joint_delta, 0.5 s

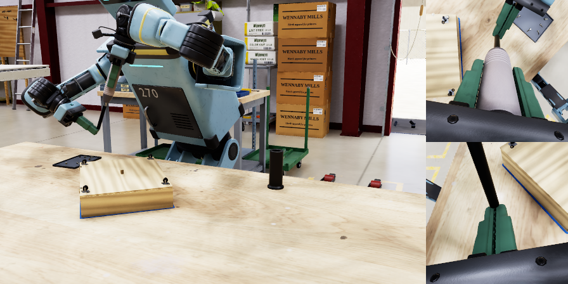R joints 85 31 -59 104 108 -77 123, 407 -6 895, -40 69 -60, 87 50 0, 1. L joints 129 34 -70 129 100 -88 51, 371 54 1050, 18 -30 -94, -74 -66 7, 34. Torso joints 372. Base. Camera 1254 1145 1168, -77 -60 -22, -61 79 -1

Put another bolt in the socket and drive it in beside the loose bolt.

R497501501498501500495499 L502501498502498502559467 B500500500
